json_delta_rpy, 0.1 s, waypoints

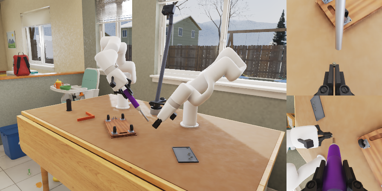R 474 128 259, -26 57 -78, 32 -71 -62, 31. L 401 292 93, 25 -51 -82, -90 -43 0, 2. Camera 1306 929 500, -76 -62 -21, -64 77 2

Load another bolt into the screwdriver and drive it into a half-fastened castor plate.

{"right": {"position": {"x": 1.5, "y": 4.0, "z": 2.1}, "rotation": {"roll": 0.2, "pitch": 0.0, "yaw": 0.0}, "grip": 0.00}, "left": {"position": {"x": 1.6, "y": -8.7, "z": 5.0}, "rotation": {"roll": 0.1, "pitch": -0.1, "yaw": -0.1}, "grip": 0.00}}
